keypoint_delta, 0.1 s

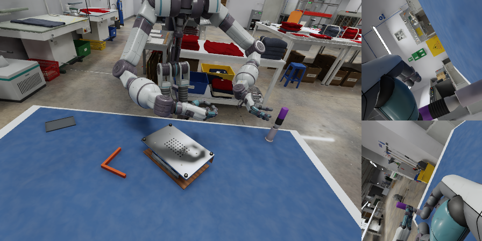R 203 450 752, 74 4 67, 65 23 -72, 0, tips 24 43 133, 27 73 135, 9 54 92. L 575 532 853, 84 2 -55, 54 9 83, 119, tips 22 14 152, 29 -128 154, 6 -130 155. Base. Camera 1461, 6 60 80, 100 -10 0

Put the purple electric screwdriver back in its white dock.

R500500500497499503503501497t500500500i500500500m500500500 L483483510500500501500500501t500500500i500498500m500499500 B500500500
